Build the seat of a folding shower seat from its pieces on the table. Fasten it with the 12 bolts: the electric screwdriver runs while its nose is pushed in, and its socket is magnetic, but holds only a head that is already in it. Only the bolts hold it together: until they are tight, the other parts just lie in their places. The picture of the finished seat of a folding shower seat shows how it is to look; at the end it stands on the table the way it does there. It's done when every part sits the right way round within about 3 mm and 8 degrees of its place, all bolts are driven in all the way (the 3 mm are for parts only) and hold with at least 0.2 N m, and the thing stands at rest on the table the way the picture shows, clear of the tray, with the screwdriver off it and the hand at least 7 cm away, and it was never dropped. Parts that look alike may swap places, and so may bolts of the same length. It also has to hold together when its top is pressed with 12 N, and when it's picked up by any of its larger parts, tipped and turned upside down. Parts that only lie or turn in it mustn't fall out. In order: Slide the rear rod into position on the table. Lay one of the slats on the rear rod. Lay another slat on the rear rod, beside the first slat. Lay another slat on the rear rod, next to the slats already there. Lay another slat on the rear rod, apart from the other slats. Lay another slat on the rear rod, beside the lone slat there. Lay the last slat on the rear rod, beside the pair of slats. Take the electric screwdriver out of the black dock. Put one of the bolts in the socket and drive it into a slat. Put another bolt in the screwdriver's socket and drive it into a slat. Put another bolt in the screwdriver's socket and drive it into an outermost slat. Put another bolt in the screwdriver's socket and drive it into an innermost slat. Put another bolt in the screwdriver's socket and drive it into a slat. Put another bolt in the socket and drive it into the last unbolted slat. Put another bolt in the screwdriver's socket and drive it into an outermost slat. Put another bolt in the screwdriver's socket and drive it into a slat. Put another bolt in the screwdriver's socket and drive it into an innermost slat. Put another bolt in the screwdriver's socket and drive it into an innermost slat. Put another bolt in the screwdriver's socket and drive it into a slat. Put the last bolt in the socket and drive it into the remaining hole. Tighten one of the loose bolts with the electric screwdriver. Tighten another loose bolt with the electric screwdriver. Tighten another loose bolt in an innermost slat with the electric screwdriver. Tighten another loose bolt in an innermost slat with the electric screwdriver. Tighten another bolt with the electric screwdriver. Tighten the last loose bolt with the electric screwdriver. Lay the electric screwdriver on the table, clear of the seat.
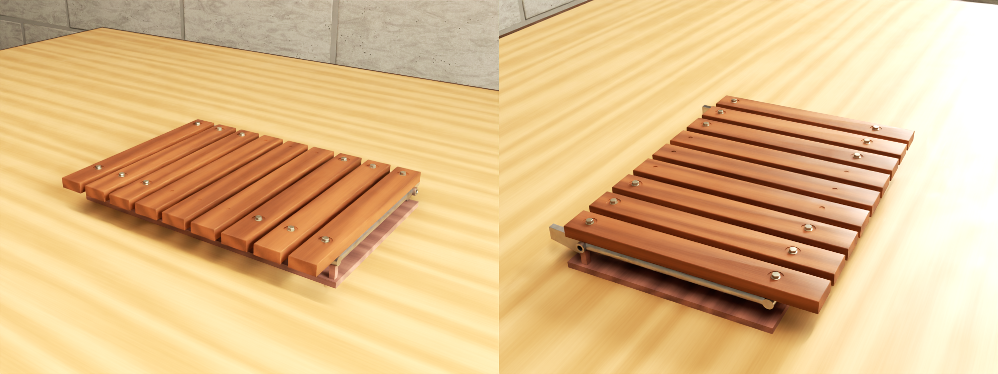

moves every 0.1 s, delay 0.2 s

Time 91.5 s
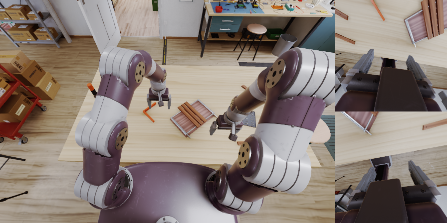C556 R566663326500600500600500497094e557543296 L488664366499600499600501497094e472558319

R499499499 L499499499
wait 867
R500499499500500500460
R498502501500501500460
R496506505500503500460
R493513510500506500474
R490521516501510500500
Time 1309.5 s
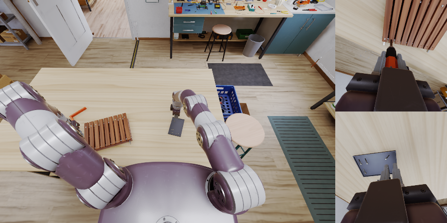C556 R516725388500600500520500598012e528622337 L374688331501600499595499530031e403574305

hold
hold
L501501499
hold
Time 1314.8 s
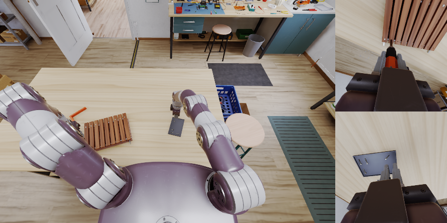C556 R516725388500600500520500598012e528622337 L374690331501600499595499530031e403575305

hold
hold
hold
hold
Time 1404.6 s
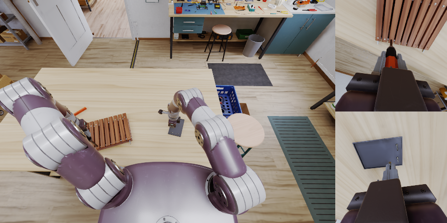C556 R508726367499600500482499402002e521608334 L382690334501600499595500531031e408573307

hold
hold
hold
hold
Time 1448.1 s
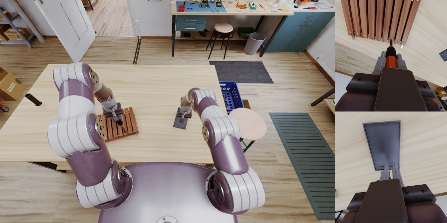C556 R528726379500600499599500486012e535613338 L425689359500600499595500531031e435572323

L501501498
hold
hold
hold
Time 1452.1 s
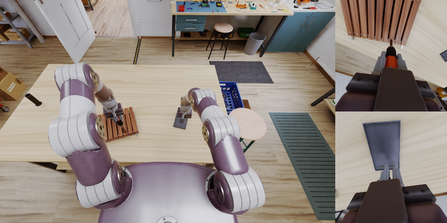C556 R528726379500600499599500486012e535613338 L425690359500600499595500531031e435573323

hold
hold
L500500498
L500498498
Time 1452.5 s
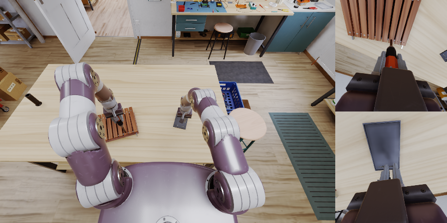C556 R528726379500600499599500486012e535613338 L425690359500600499595500531031e435573324

L500496499
L501495499
L501493498
L500489498
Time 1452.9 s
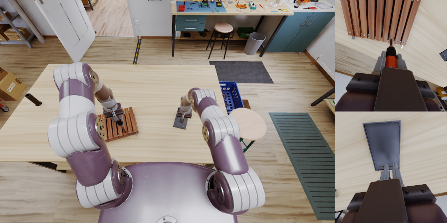C556 R528726379500600499599500486012e535613338 L425689358500600498595500531031e435572323

L500486498
L501486499
L501488500
L501493499
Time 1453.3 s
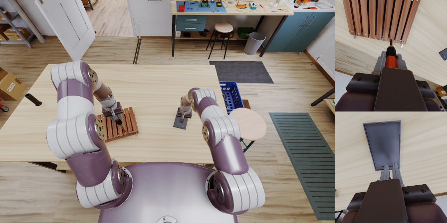C556 R528726379500600499599500486012e535613337 L425685358500600498595500531031e435570321

L501496499
hold
hold
hold
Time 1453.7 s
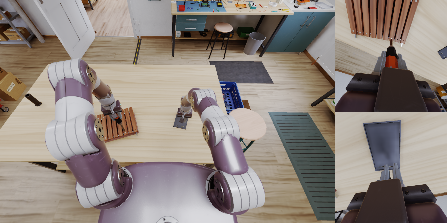C556 R528726379500600499599500486012e535613337 L425683358500600498595500531031e436568320

hold
hold
hold
hold
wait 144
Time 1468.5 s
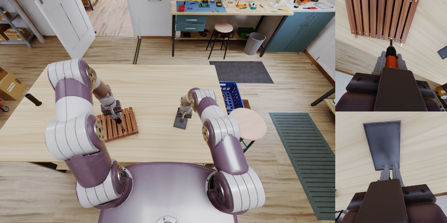C556 R528726379500600499599500486012e535613337 L425683358500600498595500531031e436568320

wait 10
R501499499500500500512
R500503497
R500509495500501500500
R500515494
R500518493501502500500
R500517494
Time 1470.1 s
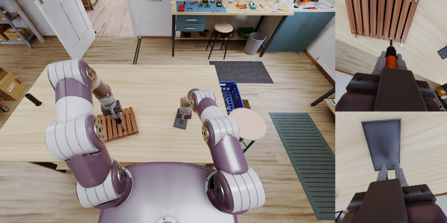C556 R528729377500600499599500486024e535616337 L425683358500600498595500531031e436568320

R500512496
R500508498
R501506499
R501504500
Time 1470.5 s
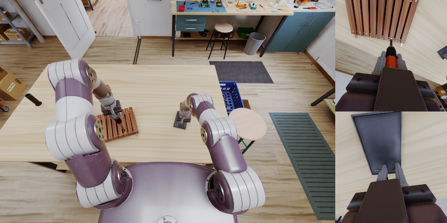C556 R527736376500600499599500484024e534622336 L425683358500600498595500531031e436568320

R501504499
hold
hold
hold
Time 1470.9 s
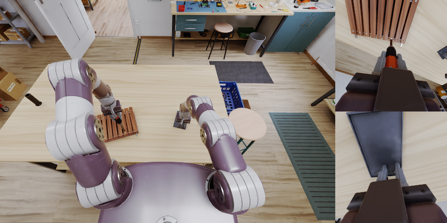C556 R527738376500600500599500484024e534624336 L425683358500600498595500531031e436568320

hold
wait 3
R501500499500500500495
hold
R501500499500500500495
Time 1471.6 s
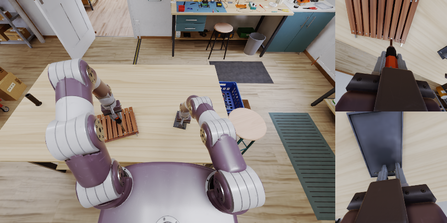C556 R527738376500600500599500484024e534624337 L425683358500600498595500531031e436568320

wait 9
R501498499
R501495500
R501493503
R501493505
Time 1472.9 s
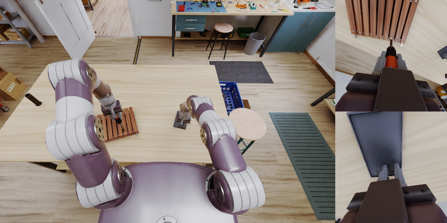C556 R528738376500600500599500484020e534623336 L425683358500600498595500531031e436568320

R501497507
R502500507
R502503504
R501504502
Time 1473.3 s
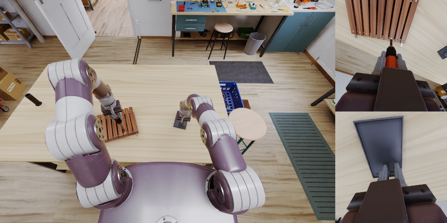C556 R528736379500600499599500484020e535623337 L425683358500600498595500531031e436568320

R500503500
R500502499
hold
R501499499500500500514
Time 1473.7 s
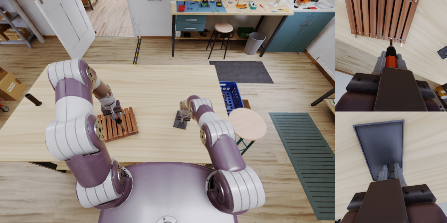C556 R528738380500600499599500484020e535627336 L425683358500600498595500531031e436568320

R501499499500500500506
R500499499500500501495
hold
hold
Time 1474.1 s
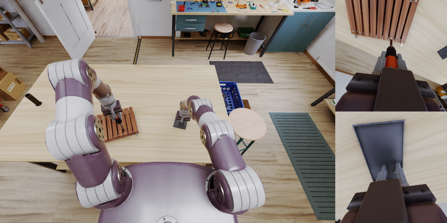C556 R528738380500600499599500484027e535627336 L425683358500600498595500531031e436568320

hold
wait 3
R501499499500500500503
hold
R501499499500500500494
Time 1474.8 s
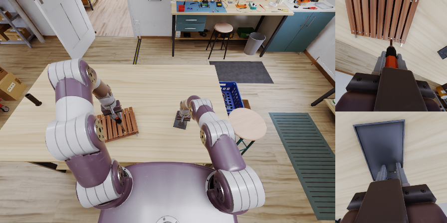C556 R528738380500600499599500484032e535627336 L425683358500600498595500531031e436568320

hold
hold
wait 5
R501498498
R501496498
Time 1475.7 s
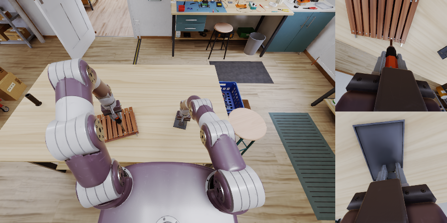C556 R528738380500600499599500484026e535627336 L425683358500600498595500531031e436568320

R500492499501501500500
R500489499500503500500
R501488498500506500495
R502487498500512500500
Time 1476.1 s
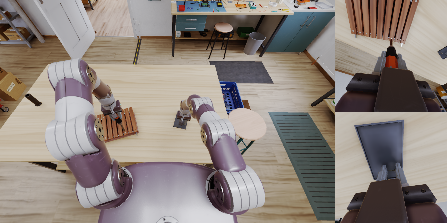C556 R528736380500600500598500482026e535624337 L425683358500600498595500531031e436568320

R501487498500519500500
R501490497500525500495
R502492496499530500500
R502492497500532500496
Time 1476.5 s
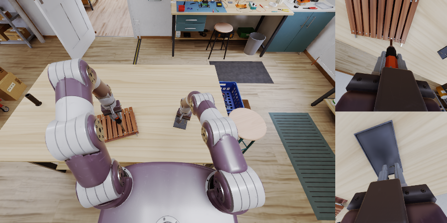C556 R528731380500600500592500461015e535619337 L425683358500600498595500531031e436568320

R502494497500532500500
R502494497500532500500
R502494496500533500500
R502493497500533500500
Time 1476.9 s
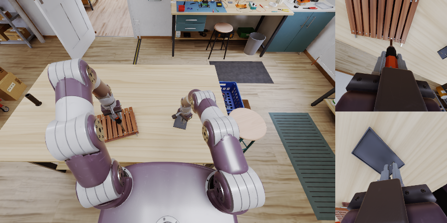C556 R529728378500600500557500418012e535615337 L425683358500600498595500531031e436568320

R503493497500532500500
R503494497500531500500
R502496498500528500500
R502498497500522500500
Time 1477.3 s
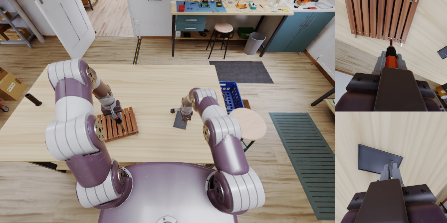C556 R530726378500600500517500401012e536612337 L425683358500600498595500531031e436568320

R502500497500515500500
R501502498500509500500
R501502499500505500500
hold
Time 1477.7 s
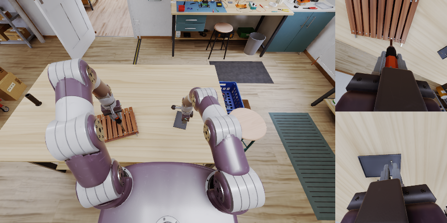C556 R530726377500600499486499401012e536611337 L425683358500600498595500531031e436568320

hold
hold
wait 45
R500500499500500501497
R497505499
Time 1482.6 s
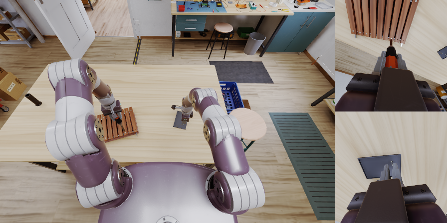C556 R530726377500600499484499401012e536612337 L425683358500600498595500531031e436568320

R494510500
R490515501501499500500
R489517500
R493515499
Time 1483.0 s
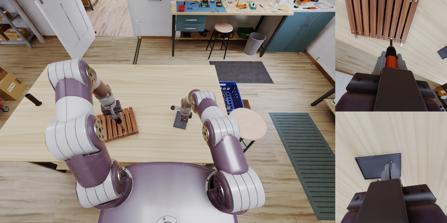C556 R527731378499600499484499401007e534617337 L425683358500600498595500531031e436568320

R497511499
R500508499
R501506499
R501504499
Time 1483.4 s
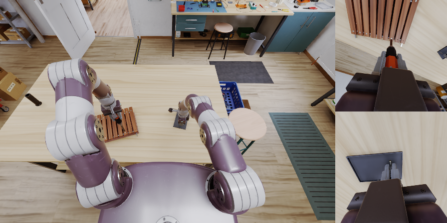C556 R525737377500600499484499401007e533624336 L425683358500600498595500531031e436568320

R501502498
hold
R501499499
hold
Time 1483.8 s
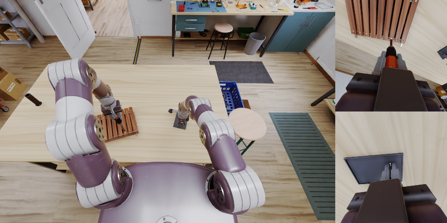C556 R525738378499600500484500401007e533625336 L425683358500600498595500531031e436568320

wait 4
R501500499
R501500499500500500493
hold
hold
hold
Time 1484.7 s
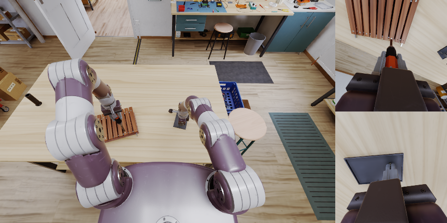C556 R525738378500600500484500401001e533625336 L425683358500600498595500531031e436568320

hold
hold
hold
R501499498
R501497498
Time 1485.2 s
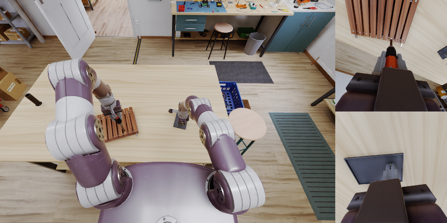C556 R525738378500600500484500401001e533625336 L425683358500600498595500531031e436568320

R501491499
R501484499
R500479499
R500476500
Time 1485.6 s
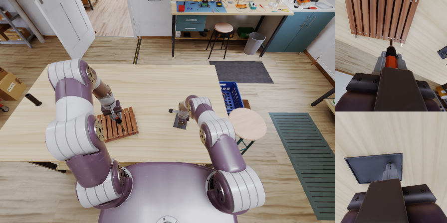C556 R525736377499600500484500401001e533621336 L425683358500600498595500531031e436568320

R500480499
R501486499
R501492499
hold
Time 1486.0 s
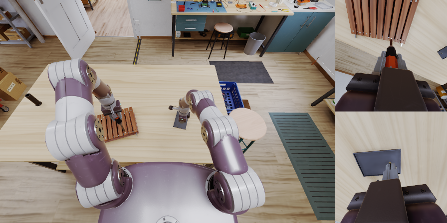C556 R525728377499600500484500401002e533614337 L425683358500600498595500531031e436568320

hold
hold
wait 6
R501496499 L503497499
R500491498 L508495499
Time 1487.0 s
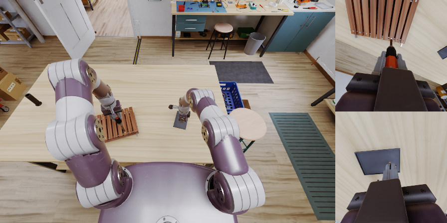C556 R525726377499600500484500401002e533612337 L425683358500600498595500531031e436568320

R501483498 L515493500
R502472498 L523490500
R502468498501498500500 L531487500
R500471499504494500500 L538486501
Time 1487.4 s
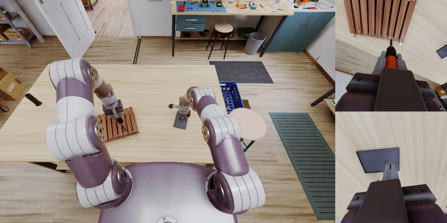C556 R525721377499600500484500401002e533605336 L430681358500600498595501531031e440566320

R497480500507489501500 L543485501
R494493501511483501500 L545483501
R492504502515479500500 L545483502
R491510502518476499500 L545482503
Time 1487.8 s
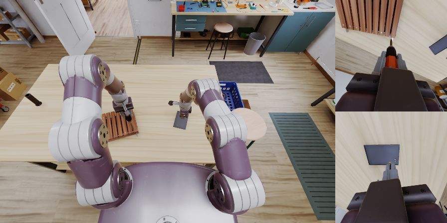C556 R524711378498600509497509400002e533595334 L446675359499600498595501531031e451561318

R491513501520474498500 L544482503
R490511500521474497500 L543482502500501499500
R488508498522475495500 L541484502500504499500
R488506496522475493500 L537487502500509499500
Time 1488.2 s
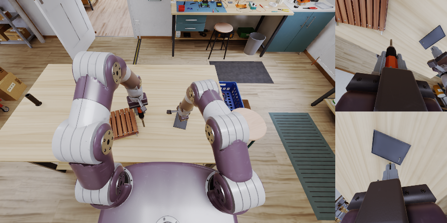C556 R520716379492594534534534412002e531598331 L466668361499600498595501531031e461558315

R488504495522475492500 L532489502501514499500
R487501493523476491500 L528492501501520500500
R486498491524478491500 L525494500500526500500
R486497490524479490500 L522495500500529500500
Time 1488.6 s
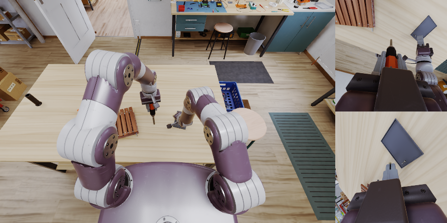C556 R516718378485582556563551442002e528603330 L480664362499600499598501518031e467557314

R486496487524480488500 L518496500500529499500
R486494485525481487500 L515496499500525499500
R485492482526482486500 L512496499500519500500
R484490478526482487500 L508497499500514500500
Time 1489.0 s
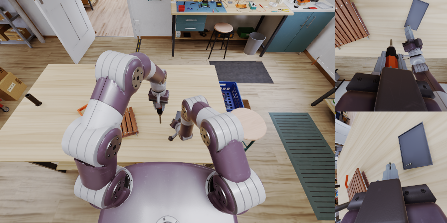C556 R509717373475559577586549491002e524615325 L490662363499600499596500471031e472558314

R483489475526483487500 L505497499500508500500
R482488473527484487500
R481489474525486489500
R482491480521489491500
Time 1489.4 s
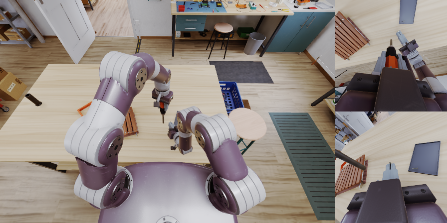C556 R501713364463533586592525530002e520626319 L493661363499600499589500454031e474559314

R484494489516492493500
R487497498510495496500
R491500504505497498500
R494500505
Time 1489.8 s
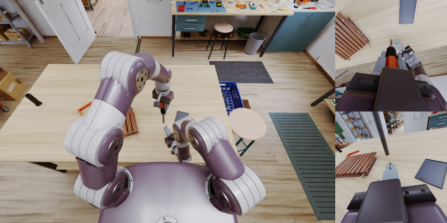C556 R494709357453514587588502548002e517634314 L493661363499600499589500455031e474559314

R496499505
L500498498
hold
hold
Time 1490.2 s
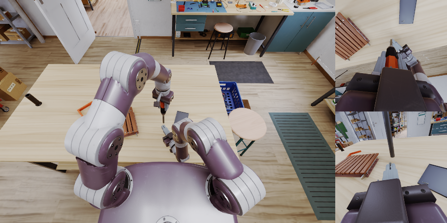C556 R491710360451512586587500549002e517634315 L493661363499600498589500455031e474559314

hold
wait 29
L500499498
L499500497
L498501496
